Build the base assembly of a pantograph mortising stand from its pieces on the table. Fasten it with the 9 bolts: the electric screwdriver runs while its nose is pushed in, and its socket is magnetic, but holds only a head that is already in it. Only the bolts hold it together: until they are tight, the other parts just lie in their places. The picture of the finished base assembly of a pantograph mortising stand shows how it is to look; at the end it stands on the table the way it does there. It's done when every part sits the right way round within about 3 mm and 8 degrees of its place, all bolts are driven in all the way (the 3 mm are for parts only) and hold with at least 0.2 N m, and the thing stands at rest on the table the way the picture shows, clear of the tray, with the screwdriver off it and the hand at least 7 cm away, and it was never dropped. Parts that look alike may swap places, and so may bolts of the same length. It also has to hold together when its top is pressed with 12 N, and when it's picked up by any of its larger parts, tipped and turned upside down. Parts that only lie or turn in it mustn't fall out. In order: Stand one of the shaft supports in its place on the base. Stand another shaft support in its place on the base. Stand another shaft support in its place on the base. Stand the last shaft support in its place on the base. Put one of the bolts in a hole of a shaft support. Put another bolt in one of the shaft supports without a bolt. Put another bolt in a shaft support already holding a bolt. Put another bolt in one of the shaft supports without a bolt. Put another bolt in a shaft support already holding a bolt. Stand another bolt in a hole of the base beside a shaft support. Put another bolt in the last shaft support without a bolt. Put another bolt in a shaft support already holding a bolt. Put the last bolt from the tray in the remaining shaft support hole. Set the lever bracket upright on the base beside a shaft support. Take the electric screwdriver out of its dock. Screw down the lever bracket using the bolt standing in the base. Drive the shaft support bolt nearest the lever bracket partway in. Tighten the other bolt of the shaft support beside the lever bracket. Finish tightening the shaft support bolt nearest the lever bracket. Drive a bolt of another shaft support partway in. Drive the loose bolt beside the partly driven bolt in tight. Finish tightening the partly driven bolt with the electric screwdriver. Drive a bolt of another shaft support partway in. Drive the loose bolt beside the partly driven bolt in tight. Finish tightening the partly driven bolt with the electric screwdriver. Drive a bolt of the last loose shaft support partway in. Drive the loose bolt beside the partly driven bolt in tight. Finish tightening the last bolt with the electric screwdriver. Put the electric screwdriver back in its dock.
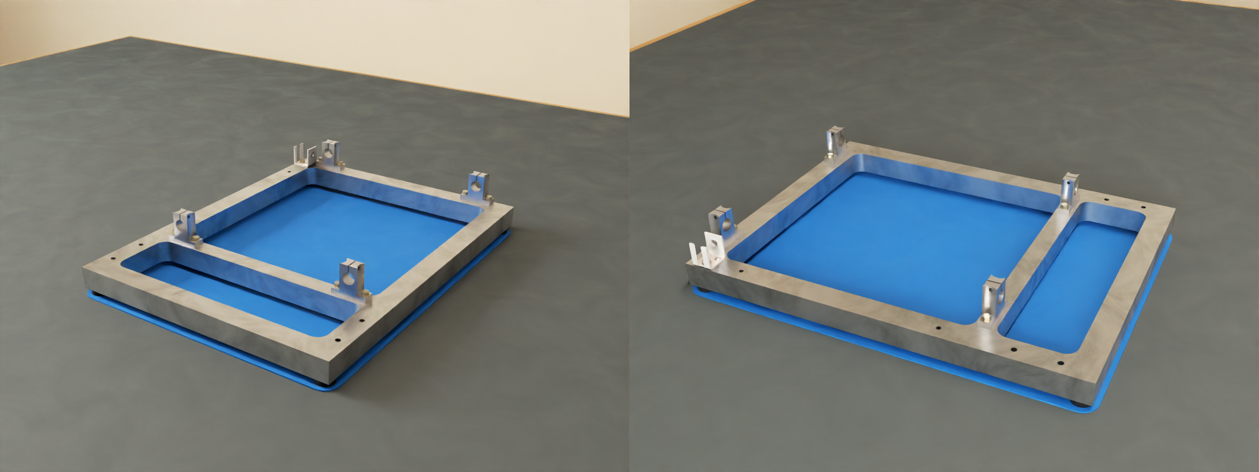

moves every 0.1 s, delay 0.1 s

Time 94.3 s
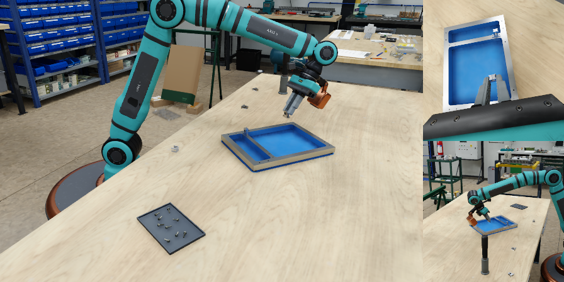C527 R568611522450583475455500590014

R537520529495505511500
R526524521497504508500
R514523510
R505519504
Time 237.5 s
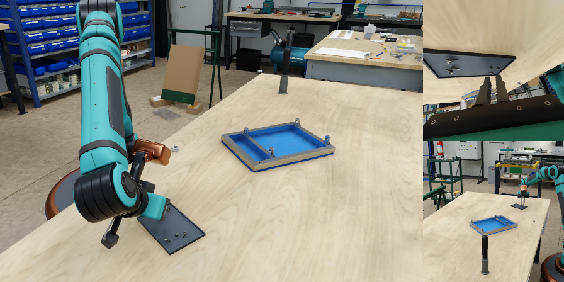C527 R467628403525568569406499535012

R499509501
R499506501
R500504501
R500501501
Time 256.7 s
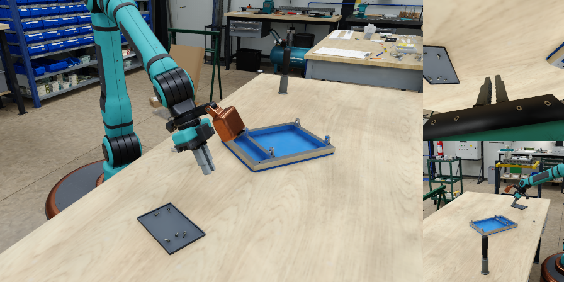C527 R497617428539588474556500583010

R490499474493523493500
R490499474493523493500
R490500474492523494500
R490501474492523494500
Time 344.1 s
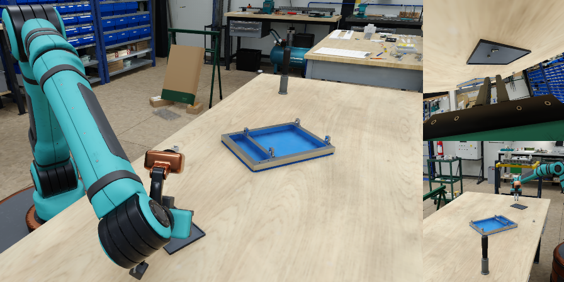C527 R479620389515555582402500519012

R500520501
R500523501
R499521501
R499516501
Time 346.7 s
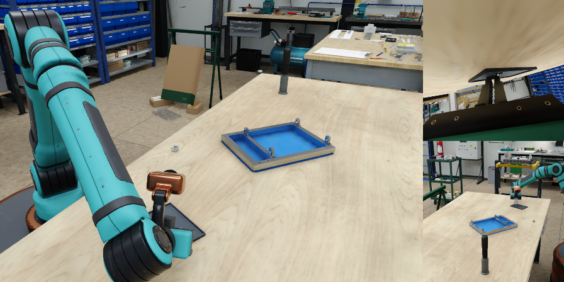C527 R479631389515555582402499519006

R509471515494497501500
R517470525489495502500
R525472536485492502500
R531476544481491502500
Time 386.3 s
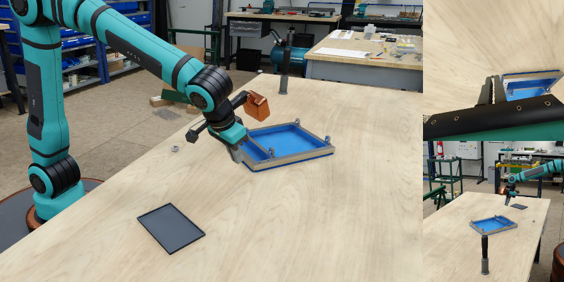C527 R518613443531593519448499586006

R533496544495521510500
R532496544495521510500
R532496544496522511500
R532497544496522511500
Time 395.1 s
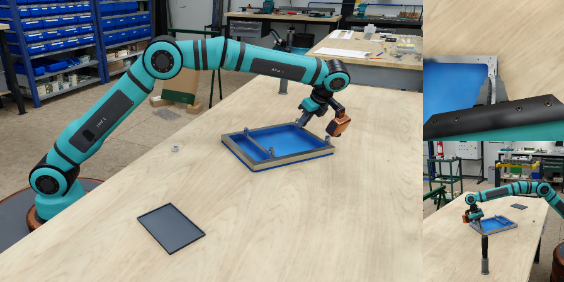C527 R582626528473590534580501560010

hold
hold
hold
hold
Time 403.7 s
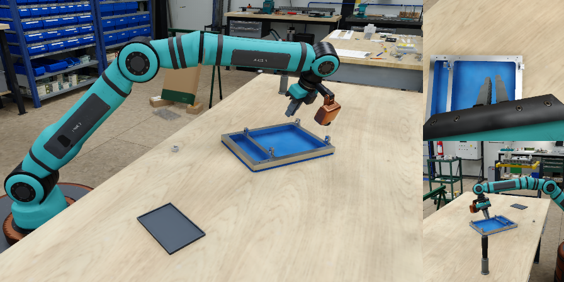C527 R561611513473590534580501560010

B471458500
B477467499
B485479499
hold
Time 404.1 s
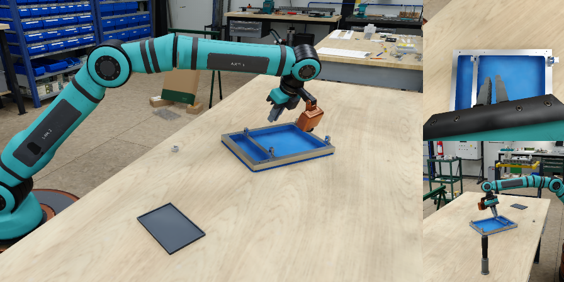C527 R548611503473590534580501560010

hold
hold
R498497499
hold
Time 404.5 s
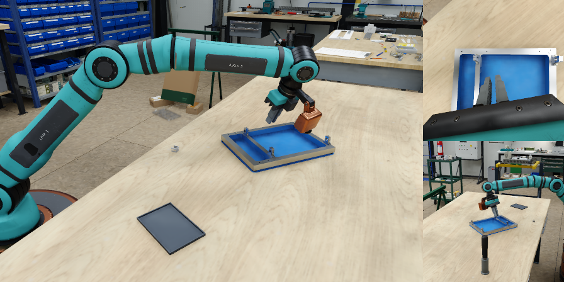C527 R547611503473590534580501560010

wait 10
R498499499
R495501499498499499500
R490502498496498497500
R483503498494497495500
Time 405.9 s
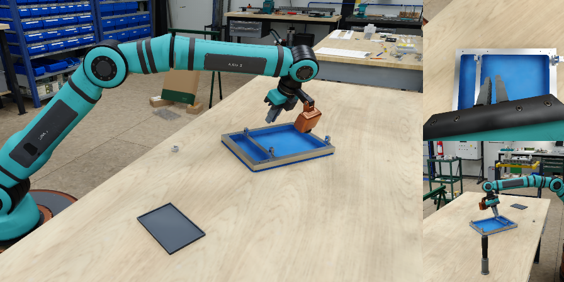C527 R547611503473590533580501560010

R475503497491496492520
R466505495488495489500
R459505494485493487500
R454505492483492485500
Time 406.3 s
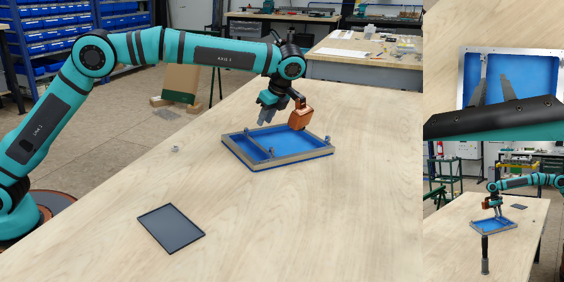C527 R539613502480595523577501564030

R453504492482491484500
R452504492482491483500
R451503492483491482500
R451503493483492482500
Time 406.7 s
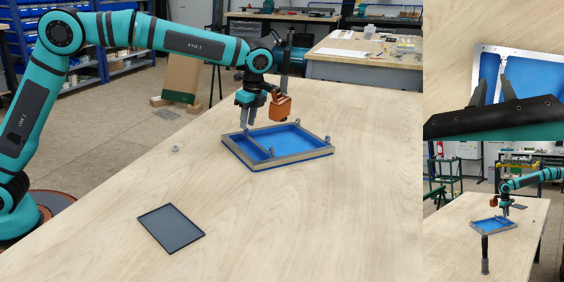C527 R524615499496600502570501571030

R451503493484492481500
R451503493484492481500
R450503492485491481500
R450502492485491481500
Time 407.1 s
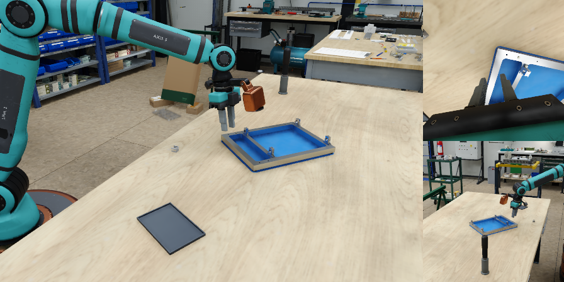C527 R508617497518597485564501577030

R451502492486491481500
R452503493486491480500
R452504493487492480500
R452505493487492479500
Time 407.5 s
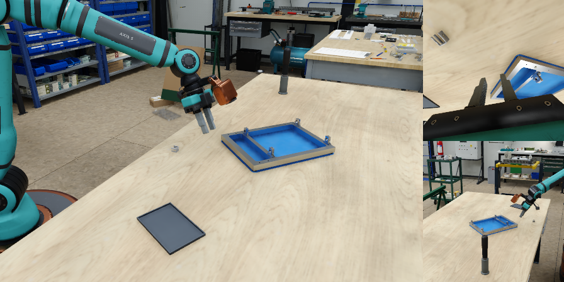C527 R494618495537589474557501582030

R451506493488492479500
R452506493489491480500
R455505494490492481500
R462505494492493484500
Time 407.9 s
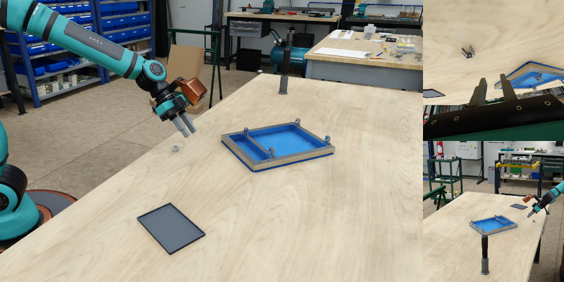C527 R479620493559573467549501587030

R470506495494495487500
R479507496496496491500
R486506497497497494500
hold
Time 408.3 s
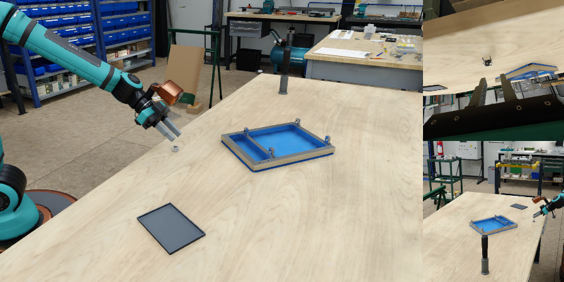C527 R468622491573559466542500591030

hold
hold
R499499500
hold
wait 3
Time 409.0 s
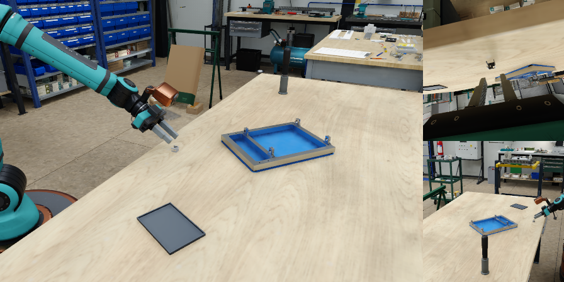C527 R467623491574558466541501591030

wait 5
R500503500500501500500
R501507500
R501514500
R500516500
R499515500
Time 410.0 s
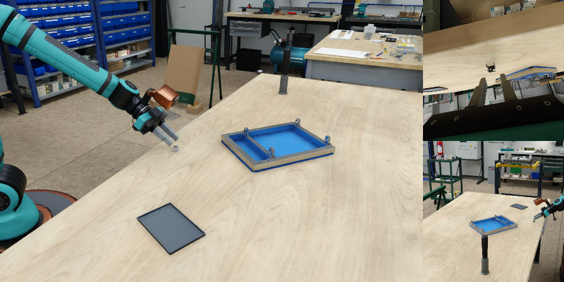C527 R467627491574558465542501591030

R499511500
R499508500
R499505500
R499504499
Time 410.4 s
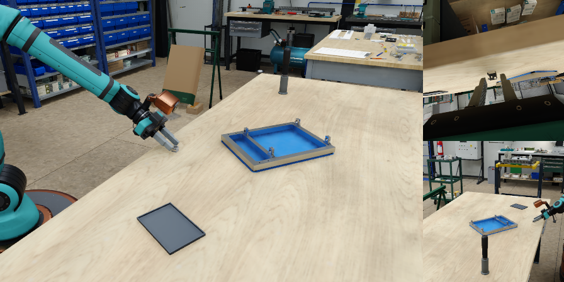C527 R467631491574558465542501591030

R499502499
R499501499
hold
hold
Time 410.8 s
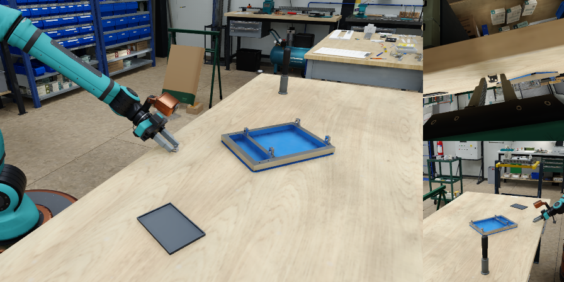C527 R467632491574558465542501591030

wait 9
R499499500500500500470
hold
hold
hold
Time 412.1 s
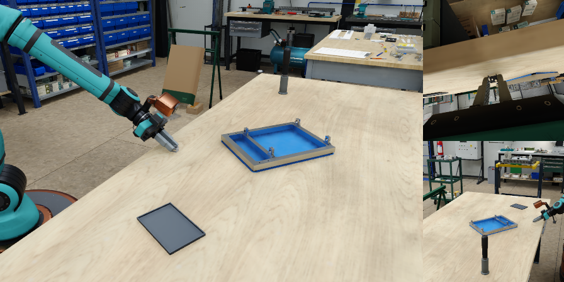C527 R467632491574558465542501591018

R499498500
R499494499
R499489499501501500500
R499485499502502502500
R499483499503504505500
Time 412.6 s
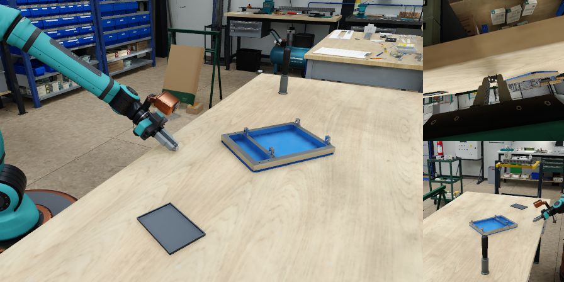C527 R467629491573559465543500590018

R499484499505507509500
R499487499506510513500
R499490500508512515500
R499492501510512517500
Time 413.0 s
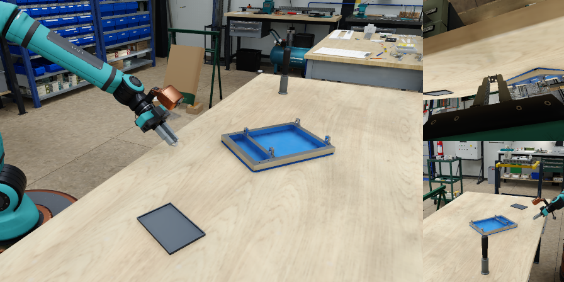C527 R467625491564567463550500587018

R499493501511513517500
R499493500512513517500
R499495500513513517500
R499496500514513516500
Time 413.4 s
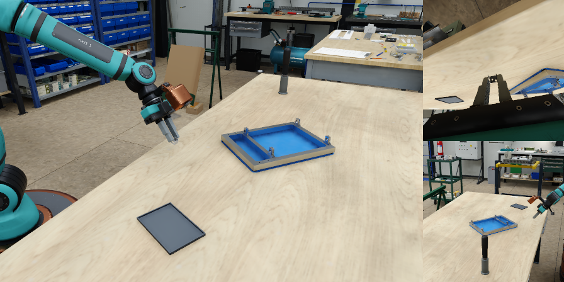C527 R467623491542583465563501577018

R498496501514513515500
R499497500514513515500
R499497500515513515500
R499497500516513514500
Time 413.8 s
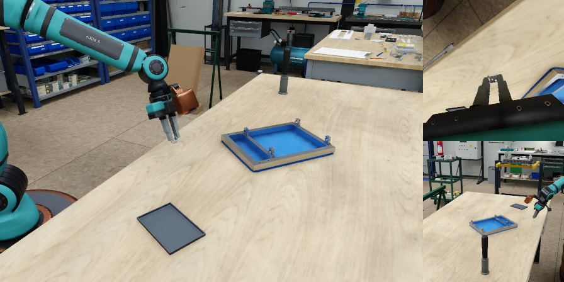C527 R467623491522594474574501567018

R499497500516513513500
R498497500516513512500
R499497500517513512500
R499498499518513511500
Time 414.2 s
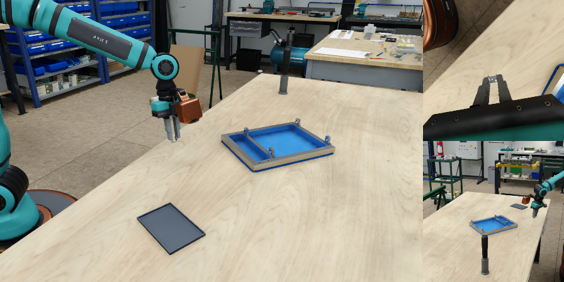C527 R467622491506599490583501556018

R500499499518514511500
R499499499518513510500
R499500499518513509500
R499502499519513509500
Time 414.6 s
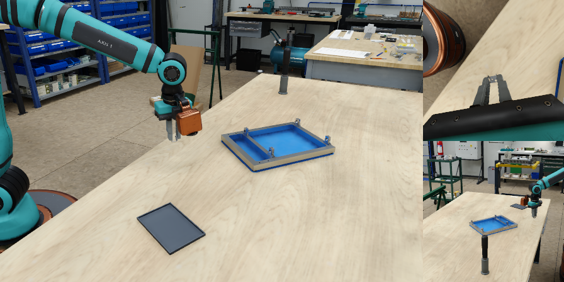C527 R467623491494599510591501542018

R500502499519513508500
R500502499519513507500
R499503500519513506500
R499504500518512505500
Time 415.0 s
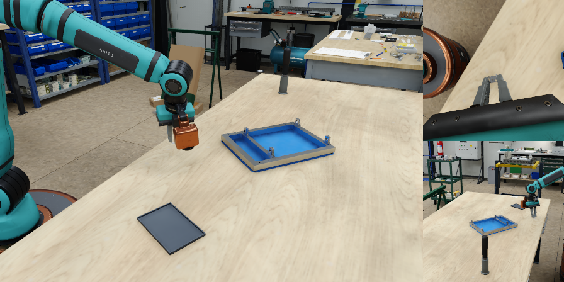C527 R467624491489595529595501530018

R499508500515510504500
R499512499511507502500
R498514500507504501500
R498514500
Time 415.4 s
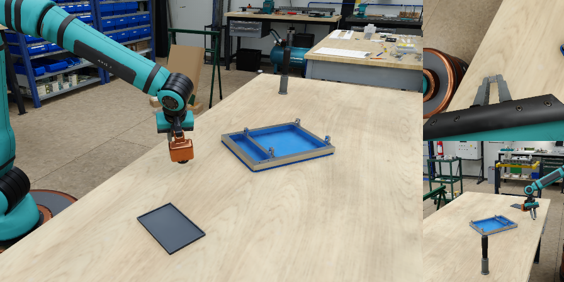C527 R467627491490588546598501520018

hold
R499505499
hold
hold
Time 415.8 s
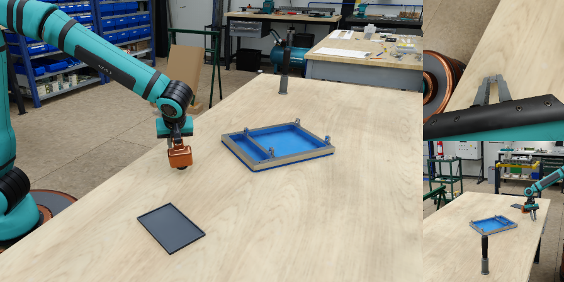C527 R467630491490587548598501519018

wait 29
R499497500
R499496500
R500496500
R500497500
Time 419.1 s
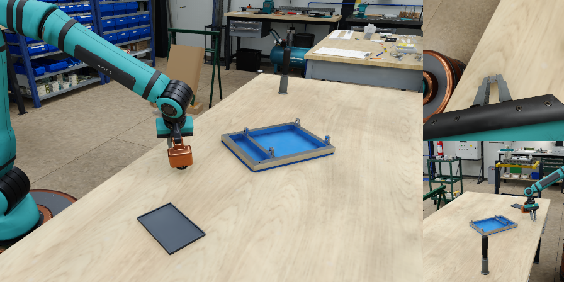C527 R467629491490587547598501519018

hold
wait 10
R499500499
hold
R499501499
